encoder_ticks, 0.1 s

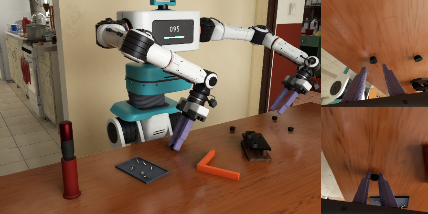R joints 89 13 -116 103 -93 93 8, 352 -147 21, -7 -48 -88, 99 -14 -1, 22. L joints 65 79 -87 73 -52 87 -122, 345 438 47, -19 -61 -77, 95 -30 0, 44. Torso joints 329. Base. Camera 1196 -792 480, -79 54 -29, 57 82 0
3060,2200,727,3215,994,3110,2139,22,2784,2952,1055,2882,1454,3036,656,44,329,0,0,2048

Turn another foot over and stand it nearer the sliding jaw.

3052,2180,718,3198,992,3120,2140,34,2784,2951,1055,2880,1456,3036,655,44,329,0,0,2048
